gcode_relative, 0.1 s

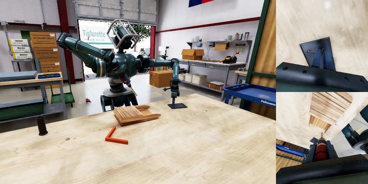R 357 -99 275, 0 57 -82, -82 -47 -33, 30. L 354 355 22, 0 0 -100, -72 69 0, 10. Base. Camera 1267 -503 512, -84 46 -30, 48 88 1

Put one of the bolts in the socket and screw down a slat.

T1 G91 G1 X0.0 Y0.0 Z0.0 A0.0 B0.0 C0.0 S0.0
T2 G91 G1 X-0.2 Y-0.2 Z-1.3
